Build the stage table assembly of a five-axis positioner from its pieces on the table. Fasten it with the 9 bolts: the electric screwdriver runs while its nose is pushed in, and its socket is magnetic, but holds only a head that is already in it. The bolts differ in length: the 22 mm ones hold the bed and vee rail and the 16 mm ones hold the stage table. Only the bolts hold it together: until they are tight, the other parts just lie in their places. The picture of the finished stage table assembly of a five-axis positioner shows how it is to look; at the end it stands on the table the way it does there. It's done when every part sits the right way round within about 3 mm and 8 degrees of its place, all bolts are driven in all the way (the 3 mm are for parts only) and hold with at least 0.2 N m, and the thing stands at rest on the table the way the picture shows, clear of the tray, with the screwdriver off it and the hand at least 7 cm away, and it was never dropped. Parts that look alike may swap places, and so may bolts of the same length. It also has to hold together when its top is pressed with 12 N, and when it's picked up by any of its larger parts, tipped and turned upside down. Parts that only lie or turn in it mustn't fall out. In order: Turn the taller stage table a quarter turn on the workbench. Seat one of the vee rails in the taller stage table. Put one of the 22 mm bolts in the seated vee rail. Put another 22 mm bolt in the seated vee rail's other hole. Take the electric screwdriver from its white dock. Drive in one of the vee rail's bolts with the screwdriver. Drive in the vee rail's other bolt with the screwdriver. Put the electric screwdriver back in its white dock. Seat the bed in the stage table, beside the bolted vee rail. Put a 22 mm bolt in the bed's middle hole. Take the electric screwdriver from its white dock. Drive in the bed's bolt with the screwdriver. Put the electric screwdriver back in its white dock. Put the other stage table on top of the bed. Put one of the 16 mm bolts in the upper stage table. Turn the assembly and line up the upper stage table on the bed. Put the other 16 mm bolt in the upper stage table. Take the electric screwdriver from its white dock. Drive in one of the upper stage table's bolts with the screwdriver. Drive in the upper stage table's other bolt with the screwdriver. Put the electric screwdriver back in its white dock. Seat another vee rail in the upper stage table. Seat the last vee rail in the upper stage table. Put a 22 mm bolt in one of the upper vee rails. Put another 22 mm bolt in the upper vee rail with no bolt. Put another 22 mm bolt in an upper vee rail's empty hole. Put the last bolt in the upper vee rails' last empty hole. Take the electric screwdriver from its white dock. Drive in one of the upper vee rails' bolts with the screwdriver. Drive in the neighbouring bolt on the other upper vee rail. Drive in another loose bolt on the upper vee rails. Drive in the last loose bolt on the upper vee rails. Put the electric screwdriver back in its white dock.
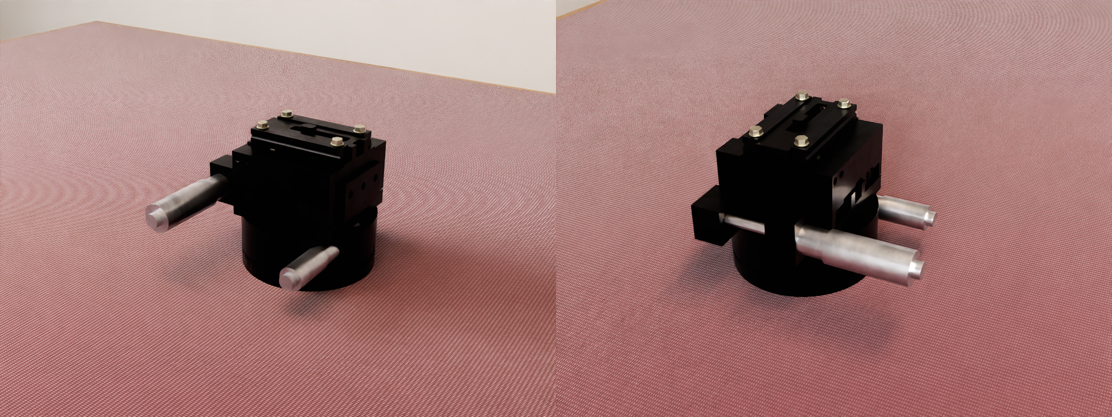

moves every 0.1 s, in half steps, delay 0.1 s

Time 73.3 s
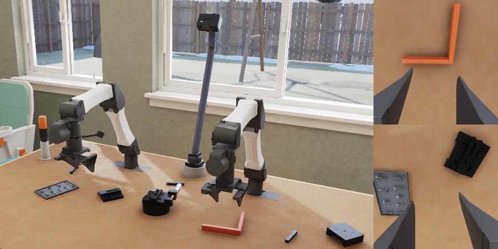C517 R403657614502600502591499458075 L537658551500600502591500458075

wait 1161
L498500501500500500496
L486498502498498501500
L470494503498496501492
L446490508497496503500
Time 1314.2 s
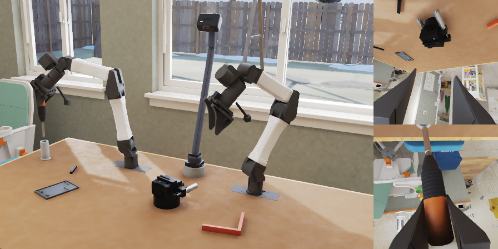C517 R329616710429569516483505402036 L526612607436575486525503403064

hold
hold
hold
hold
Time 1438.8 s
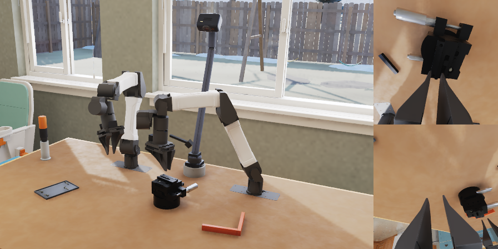C517 R425646631520592466583503556024 L484651604495600503435499424017

R532514496507486502500 L516494470503488503500
R554520498509476503500 L527494452504480507500
R569526500512470505500 L536492439505474509500
R581532507513464509500 L547490429507468510500
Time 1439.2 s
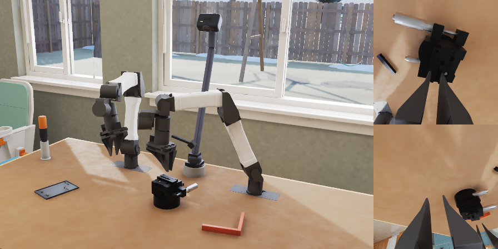C517 R430648630521593470578502562024 L486650600493600504439499421017

R587532511514460512500 L558488422508462512500
R591532516514458512500 L568488421508460514500
R591530518513458515500 L575488423508458514500
R595532515511458515500 L578486428507458517500
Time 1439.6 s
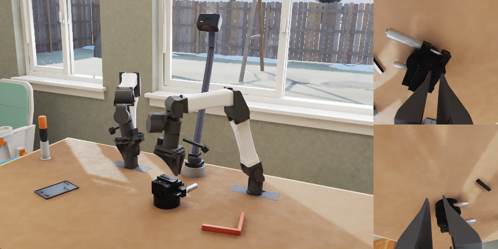C517 R444652631521596482562501578024 L495649587485599506457499410017

R599534510509458516500 L580486434507458517500
R606536505509458516500 L584488439505458517500
R612536504507458517500 L585492443505456515500
R620536501505458517500 L589494448503456516500
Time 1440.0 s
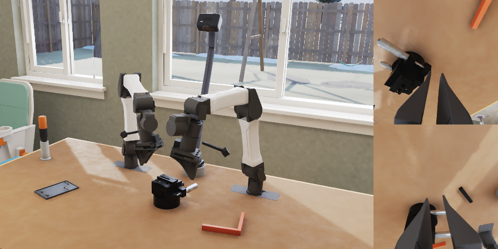C517 R461658633515599493541500591024 L509647575475597505481500402017

R623538506503458516500 L590494454503458518500
R619538514501460516500 L587494463501460516500
R613540522500464515500 L581496471500464515500
R596538527500468513500 L569498479500470513500
